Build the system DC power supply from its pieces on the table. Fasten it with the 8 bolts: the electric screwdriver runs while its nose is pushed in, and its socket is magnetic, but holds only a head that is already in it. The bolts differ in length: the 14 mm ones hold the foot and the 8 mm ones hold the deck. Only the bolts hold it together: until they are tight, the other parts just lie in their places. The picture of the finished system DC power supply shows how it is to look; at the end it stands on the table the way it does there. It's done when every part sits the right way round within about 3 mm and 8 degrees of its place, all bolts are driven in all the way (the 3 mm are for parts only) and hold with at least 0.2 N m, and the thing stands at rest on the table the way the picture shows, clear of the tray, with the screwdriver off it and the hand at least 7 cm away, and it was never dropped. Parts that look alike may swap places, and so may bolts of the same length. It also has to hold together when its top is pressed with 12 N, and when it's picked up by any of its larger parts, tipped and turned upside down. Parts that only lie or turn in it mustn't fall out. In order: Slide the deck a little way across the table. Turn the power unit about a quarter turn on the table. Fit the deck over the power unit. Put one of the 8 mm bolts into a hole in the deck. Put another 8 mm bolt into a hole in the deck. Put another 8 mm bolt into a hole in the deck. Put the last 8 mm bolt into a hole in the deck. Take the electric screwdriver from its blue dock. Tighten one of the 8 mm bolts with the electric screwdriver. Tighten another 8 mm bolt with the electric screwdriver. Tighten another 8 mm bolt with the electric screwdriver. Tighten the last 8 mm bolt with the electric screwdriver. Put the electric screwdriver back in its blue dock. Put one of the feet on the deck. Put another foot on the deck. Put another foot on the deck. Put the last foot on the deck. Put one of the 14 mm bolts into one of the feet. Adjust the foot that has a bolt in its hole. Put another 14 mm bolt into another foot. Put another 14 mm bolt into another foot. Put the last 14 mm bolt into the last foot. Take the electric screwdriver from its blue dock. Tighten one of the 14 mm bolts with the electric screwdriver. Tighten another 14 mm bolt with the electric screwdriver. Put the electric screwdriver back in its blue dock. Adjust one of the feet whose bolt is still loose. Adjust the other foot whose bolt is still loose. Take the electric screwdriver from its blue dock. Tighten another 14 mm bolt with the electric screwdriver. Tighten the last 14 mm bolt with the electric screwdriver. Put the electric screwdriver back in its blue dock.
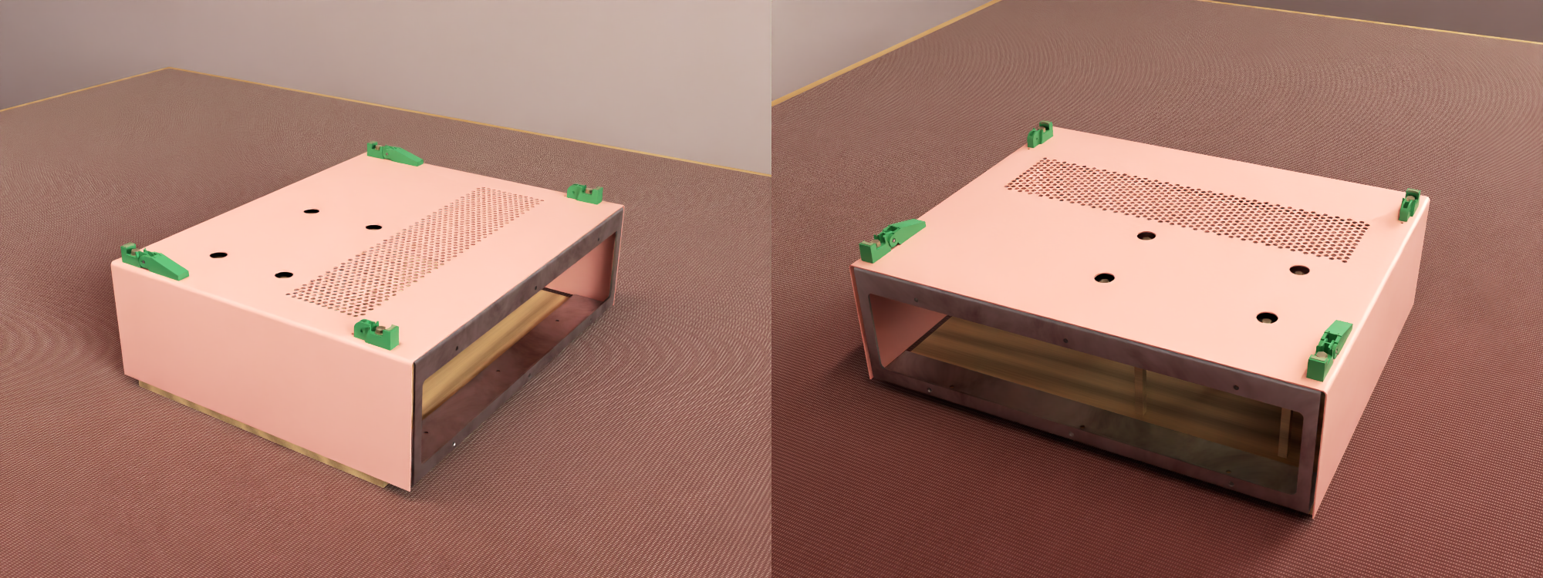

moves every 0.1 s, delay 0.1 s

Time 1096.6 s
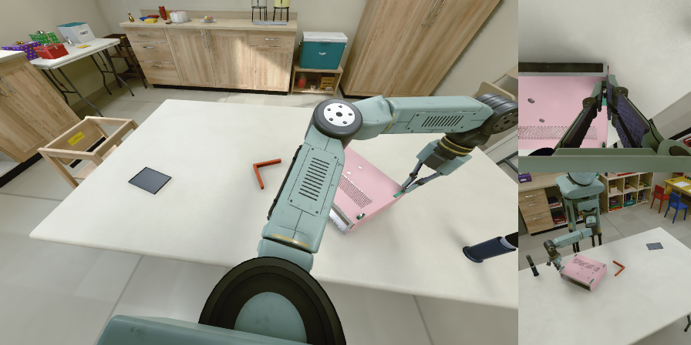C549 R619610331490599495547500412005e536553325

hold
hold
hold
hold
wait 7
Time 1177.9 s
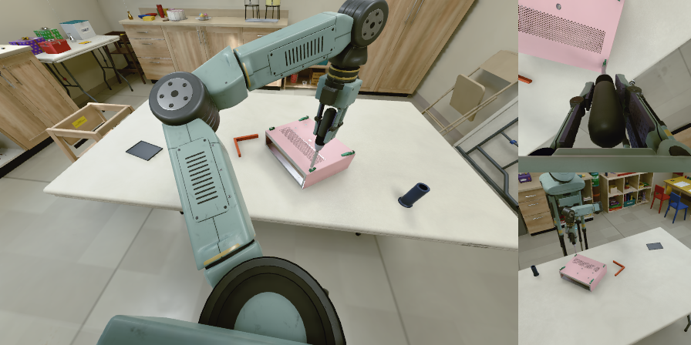C549 R546575354501600498568498426032e466539320

R501503500
hold
hold
R500499500
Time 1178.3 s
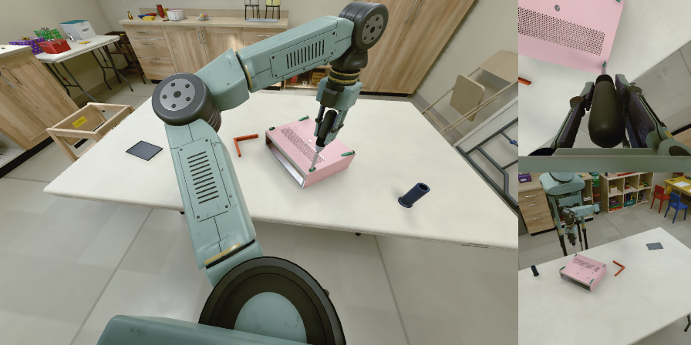C549 R546576354501600498568498426032e466539320

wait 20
R500500500
R500501499
R500502499
R500501500
R501500500
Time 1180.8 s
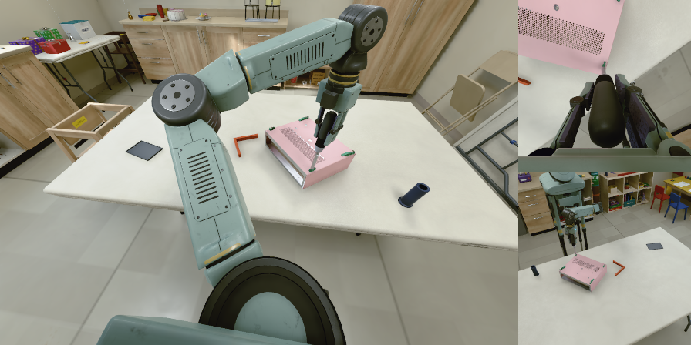C549 R546577354501600498568498426032e466540320

hold
hold
hold
hold
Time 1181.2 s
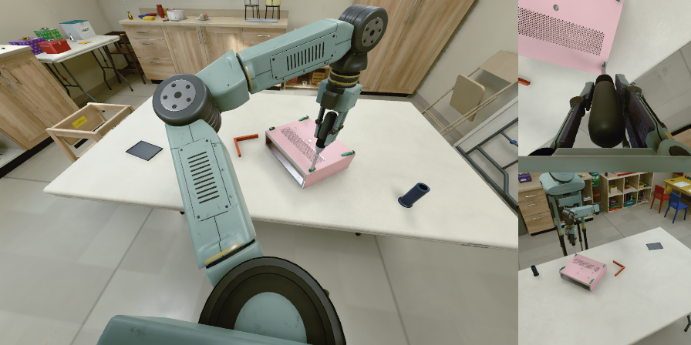C549 R547577354501600498568498426032e466540320

hold
hold
hold
hold
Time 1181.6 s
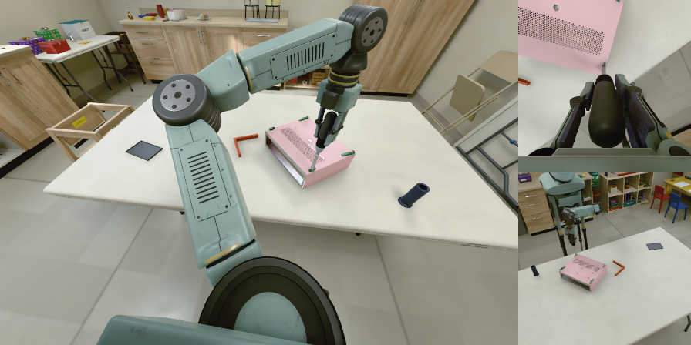C549 R547577354501600498568498426032e466540320

hold
hold
hold
hold
hold
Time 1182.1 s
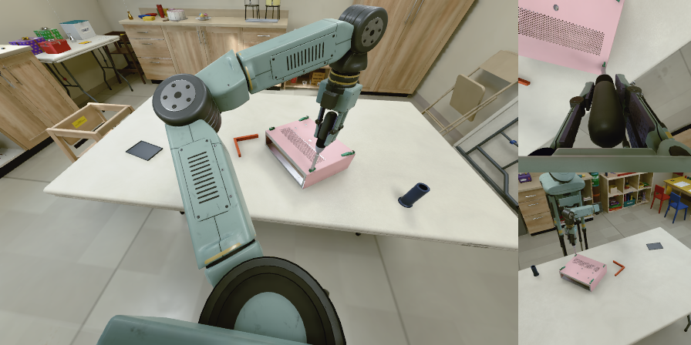C549 R547577354501600498568498426032e466540320

hold
hold
hold
hold
hold
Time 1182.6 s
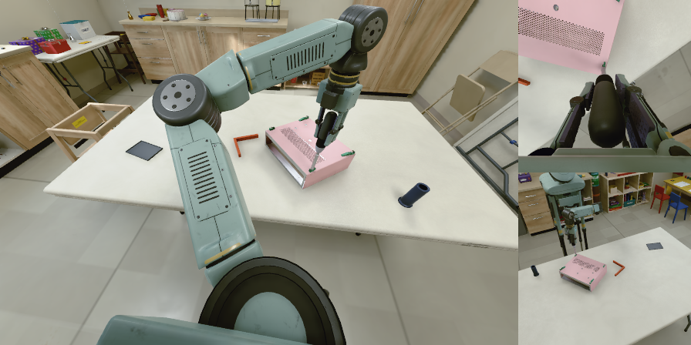C549 R547577354501600498568498426032e466540320

hold
hold
hold
hold
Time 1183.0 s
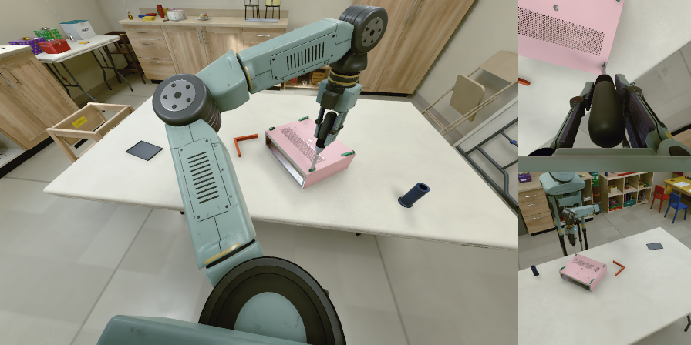C549 R547577354501600498568498426032e466540320

hold
hold
R500501500
R500502500
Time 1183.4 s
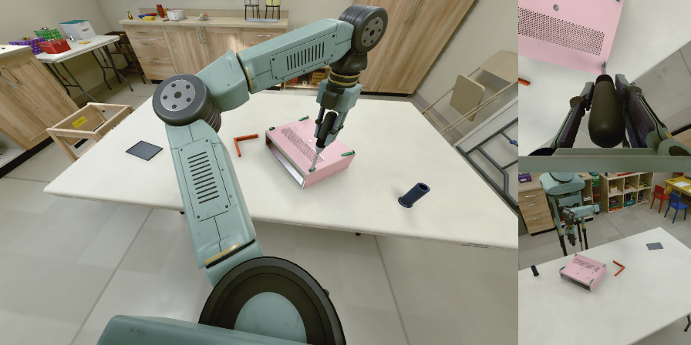C549 R547577354501600498568498426032e466540320

R500503500
R500504500
hold
R500503500
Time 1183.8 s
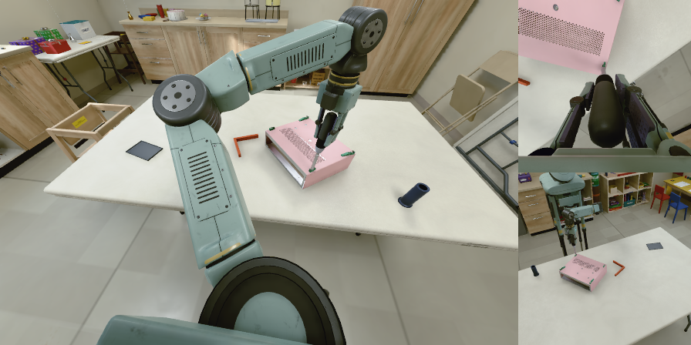C549 R547578354501600498568498426032e466540320

hold
R500503500
R500504500
hold
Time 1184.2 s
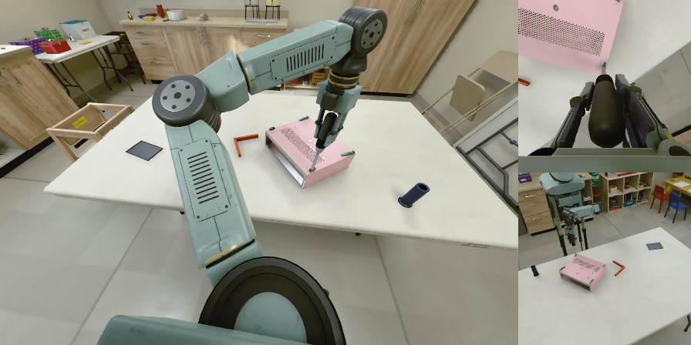C549 R547578354501600499568498426032e466540320

hold
hold
R500504500
hold
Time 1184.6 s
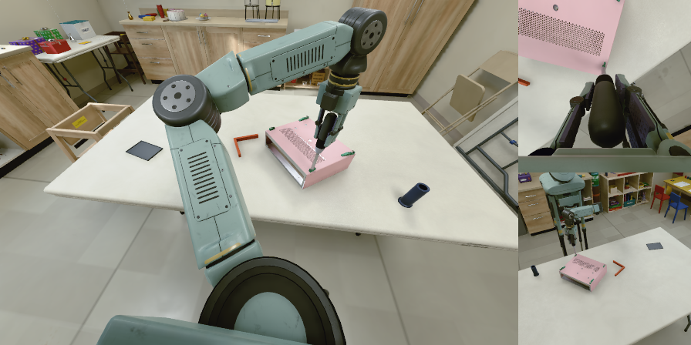C549 R547578354501600499568498426032e466540320

hold
hold
hold
hold
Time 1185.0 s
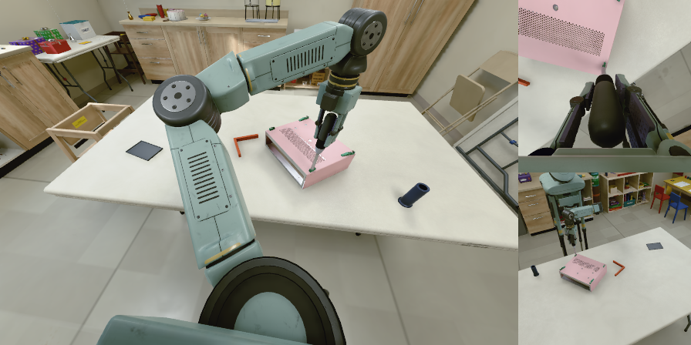C549 R547578354501600499568499426032e466540320

R500504500
hold
hold
hold
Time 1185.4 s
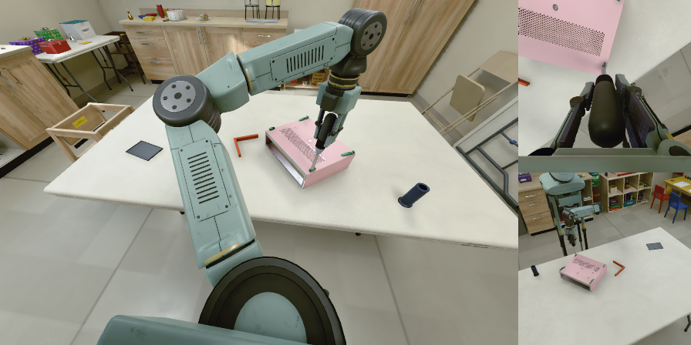C549 R547578354501600499568499426032e466540320

R500504500
hold
hold
hold
